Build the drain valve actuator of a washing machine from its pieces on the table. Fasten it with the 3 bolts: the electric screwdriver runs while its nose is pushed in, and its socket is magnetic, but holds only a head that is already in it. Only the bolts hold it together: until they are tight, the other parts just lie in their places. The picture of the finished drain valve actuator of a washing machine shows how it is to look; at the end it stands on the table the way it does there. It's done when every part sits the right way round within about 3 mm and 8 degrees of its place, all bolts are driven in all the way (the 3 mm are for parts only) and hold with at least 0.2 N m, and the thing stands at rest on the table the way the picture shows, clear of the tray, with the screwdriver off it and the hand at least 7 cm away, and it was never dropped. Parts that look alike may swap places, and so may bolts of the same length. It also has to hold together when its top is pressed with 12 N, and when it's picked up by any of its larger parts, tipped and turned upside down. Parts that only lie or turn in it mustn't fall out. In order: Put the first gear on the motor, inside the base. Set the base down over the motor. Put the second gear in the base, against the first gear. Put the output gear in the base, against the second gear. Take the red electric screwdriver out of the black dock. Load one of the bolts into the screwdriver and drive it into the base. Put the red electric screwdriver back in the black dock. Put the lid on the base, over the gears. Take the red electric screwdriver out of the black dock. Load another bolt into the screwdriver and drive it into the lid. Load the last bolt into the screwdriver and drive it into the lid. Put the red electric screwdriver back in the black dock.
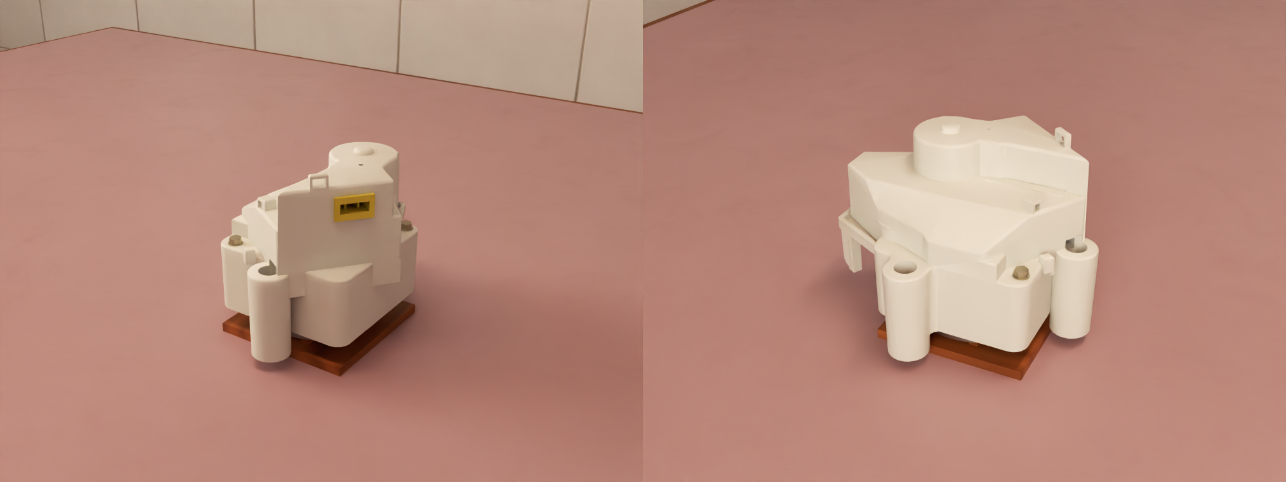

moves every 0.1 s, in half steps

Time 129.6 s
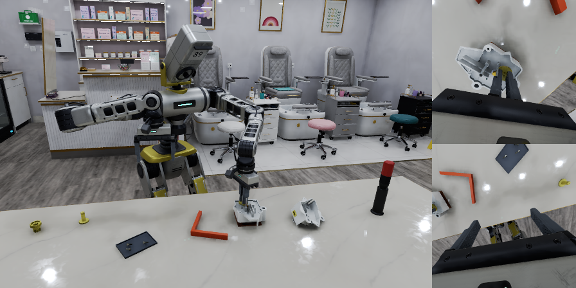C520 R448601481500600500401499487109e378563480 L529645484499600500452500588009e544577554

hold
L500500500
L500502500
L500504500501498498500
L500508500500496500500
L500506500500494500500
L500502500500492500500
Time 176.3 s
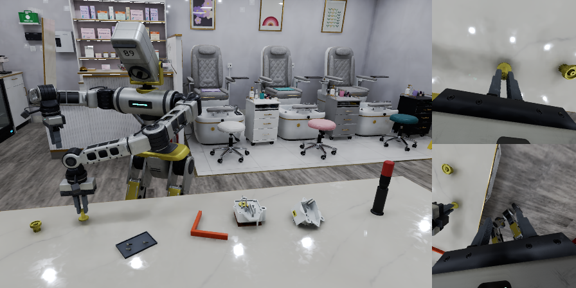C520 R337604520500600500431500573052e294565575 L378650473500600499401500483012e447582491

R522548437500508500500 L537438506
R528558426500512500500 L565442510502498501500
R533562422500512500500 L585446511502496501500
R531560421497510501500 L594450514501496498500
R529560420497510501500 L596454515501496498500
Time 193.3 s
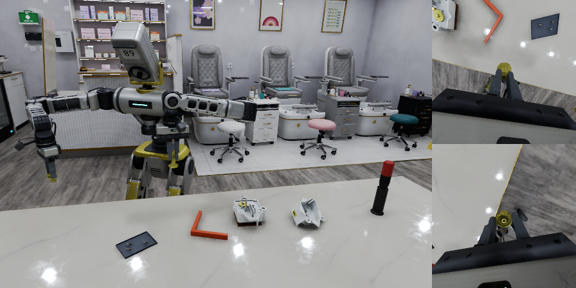C520 R337628505500600499427500568034e297572565 L463602486499600500404499473012e529562510

R493468589502480501500
R493474576502482501500
R494482554501488498500
R496488532501494498500
R499494515
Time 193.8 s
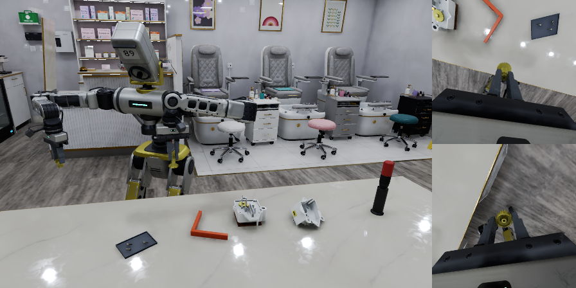C520 R336622523500600499419500558034e293570581 L463602486499600500404499473012e529562510

R500498504502498501500
hold
hold
hold
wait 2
R499502502 L498500499 B498500496
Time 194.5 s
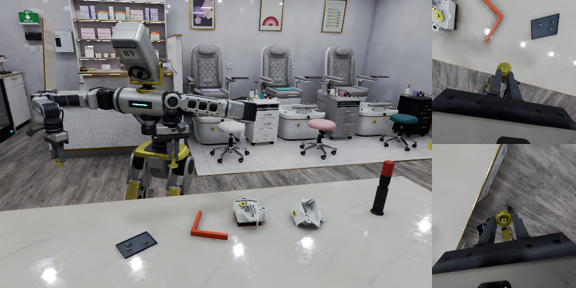C520 R335622523500600500418500558034e293570581 L462602486499600500404499473012e529562510

R494500508500502500500 L490500497500502500500 B495500486
R488500518498506499500 L480500494500506500500 B492500474
R481500526498508499500 L471498491500508500500 B488500463
R481500531500510500500 L464500490500510500500 B484501453
R482500534500510500500 L465500493498510499500 B481501444
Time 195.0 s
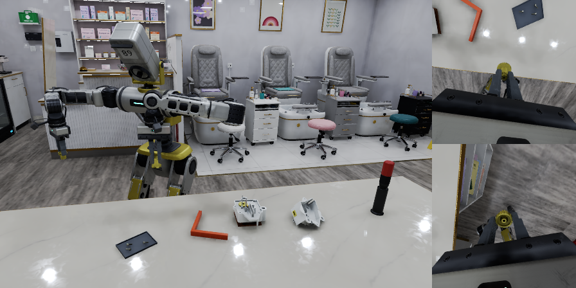C520 R327622548500600500431500573034e295569608 L444602486500600500400500493012e516561500

R486500531500508500500 L468500496498508499500 B479501437
R488500527500506500500 L471500498500508500500 B477501431
R491500525502506501500 L476500498500506500500e480492491 B475502426
R496498520502506501500e507494522 L481500501499504502500 B474502423
R499498515500504500500 L486498501499504502500e488496496 B474502423
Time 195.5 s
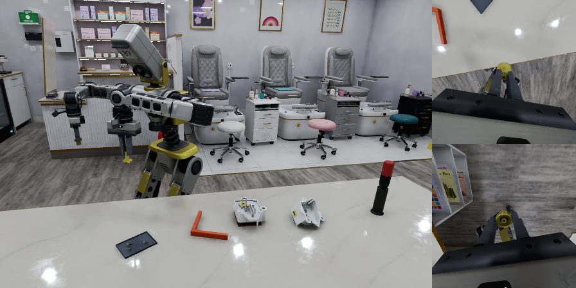C520 R324621595500600500459500591034e314569661 L414601498499600500403500526012e488559488

R499500506500502500500 L492500502 B475502424
L500502500 B476502426
R500498496 L504498497 B477502430
R500500491500498500500 L511500497500498500500 B479501436
R498500483500496500500 L516500495500496500500 B481501444
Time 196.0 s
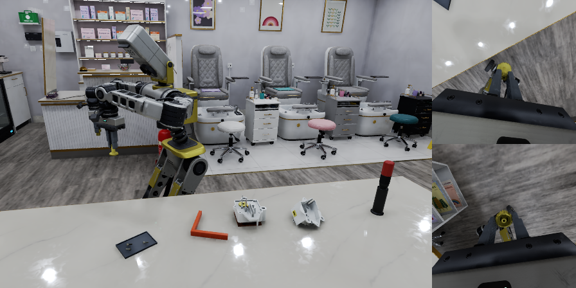C520 R335622632500600500484500599034e344569700 L397602514499600500413500550012e464560486

R497500476500494500500 L519500490500494500500 B484501452
R497500471500492500500 L525500486500492500500 B488500462
R495500468500492500500e474496472 L528500486502490501500 B492500473
R492500464500490500500 L529500484500490500500 B495500485
R493500462500490500500 L533502481501490498500 B497500495
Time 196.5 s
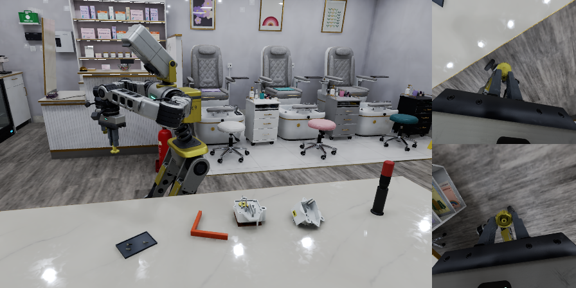C520 R340622637500600500487500599034e354569709 L398602519499600500415500553012e461560487

R494500465500490500500 L532502483501492498500 B494500500
R495500475500494500500 L524500490500494500500 B486500501
R500498487 L516498495 B477500500
R502498496499498502500 B468500500
B461500500
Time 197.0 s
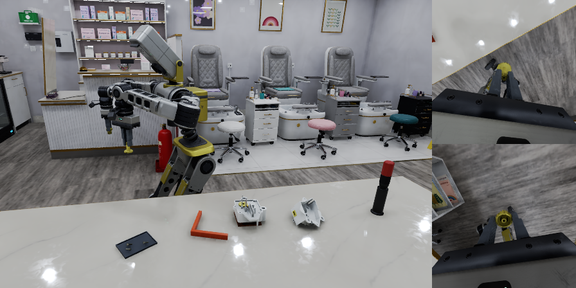C520 R349622638500600500482500598034e358569708 L412602522500600500413500549012e475561491

R500500500500500500500 B454500500
L502500501 B448500500
B443500500
B439500500
B435500500
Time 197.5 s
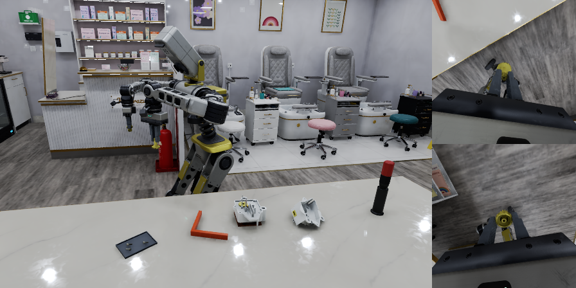C520 R376622653500600500482500598034e383569722 L439602536500600500413500549012e501561505

B433500500
B431500500
B430500500
B431500500
B433500500
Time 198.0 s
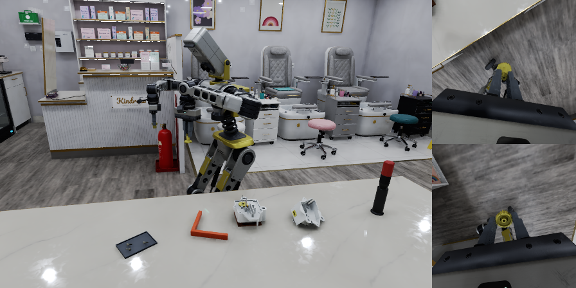C520 R409622671500600500482500598034e416569740 L473602555499600500413500549012e534561524

B435500500
R500500500 B438500500
B443500500
B449500500
B455500500
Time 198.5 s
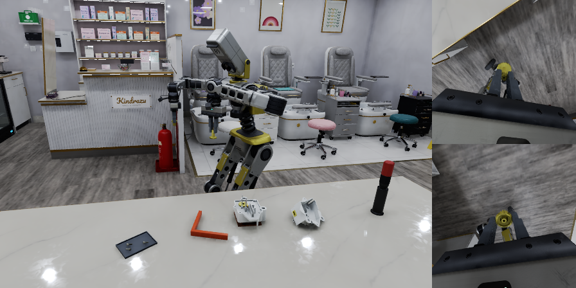C520 R437622686500600500482500598034e445569756 L501602570499600500413499549012e563561539

B461500500
B468500500
B476500500
B485500500
B494500500
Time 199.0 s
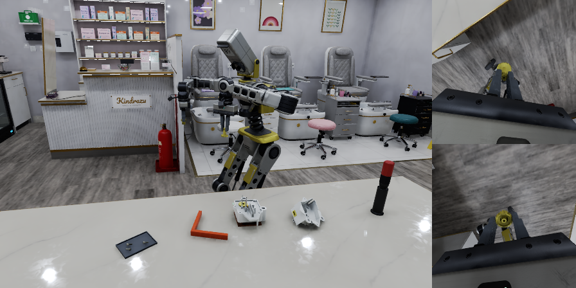C520 R449622693500600500482500598034e459569764 L513602577499600500413499549012e577561547

B501500503
R498500492500498500500 L504500497500498500500 B506500509
R497500485500496500500 L513500493500496500500 B510500518
R496500478500494500500 L521500491500494500500 B513501526
R498500474500494500500 L524502490500492500500 B517501534
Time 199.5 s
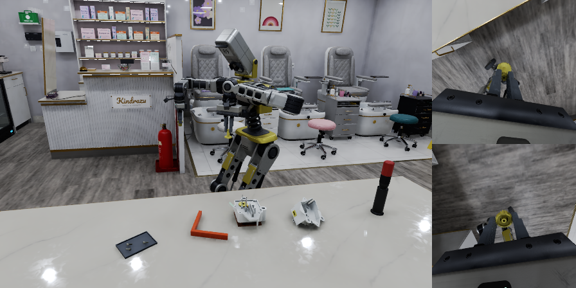C520 R443622680500600500473500596034e450570754 L518602570499600500409500540012e583562547

R498500474500494500500 L525500491500492500500 B522501541
R497500476500494500500 L523500494501494498500 B526501548
R499500477500494500500 L521500495501494498500 B529501554
R501500478500494500500 L521500495500494500500 B532502560
R502500479500494500500 L522500498500494500500 B535502565
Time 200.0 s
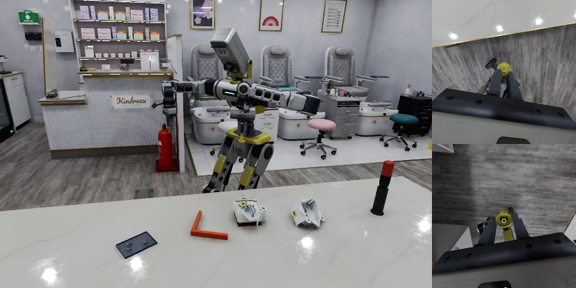C520 R433622642500600500449500586034e423570718 L534602556500600500401500515012e602563549

R504500480500494500500 L519502499500494500500 B538502570
R504500484500494500500 L516500500 B540503574
R503500486500496500500 L515500501500496500500 B542503577
R505500487500496500500 L512500502 B543503580
R505500491 L510500503500498500500 B544503581
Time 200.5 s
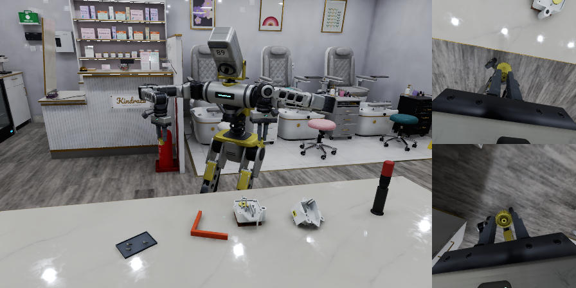C520 R431622595500600500426500567034e399571660 L553602543500600499401500485012e622563557

R503500495 L508500502500498500500 B544504582
B544504582
R504500497499498502500 L503500499 B544503582
R500500500 L500500500 B543503580
R498500504500500500500 L498500499 B541503577
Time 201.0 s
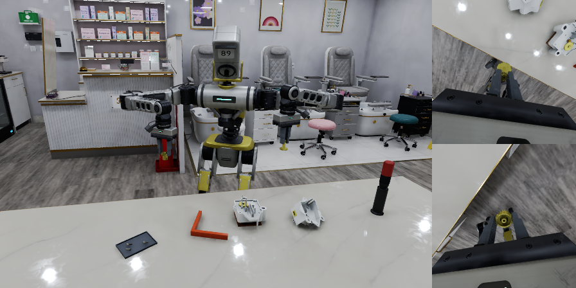C520 R445622541500600500407500537034e393571596 L578602533500600499412499452012e637564569

R497498505500502500500 L496500498 B540503574
R494500506500504500500 L494500494500502500500 B538502570
R490500506 L490500493 B535502566
R489500508500504500500 L490500493500504500500 B532502561
R490498510500504500500 L491500491500504500500 B530502555
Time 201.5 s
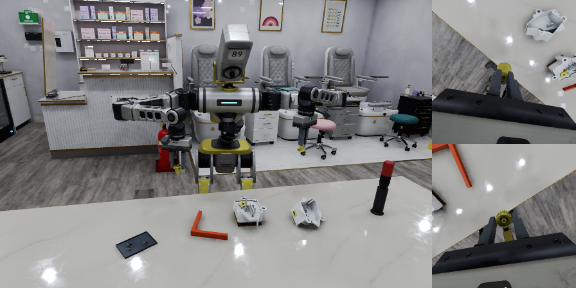C520 R465622507500600500401500516034e401571547 L595602530500600499425499433012e645563579

R485500510500504500500 L489500487500506500500 B526501548
R481500510500506500500 L486500484500506500500 B522501541
R480500512500506500500 L485500485500506500500 B518500534
R480500512500506500500 L486500484500506500500 B514500527
R478500511500506500500 L485500481500506500500 B510500519
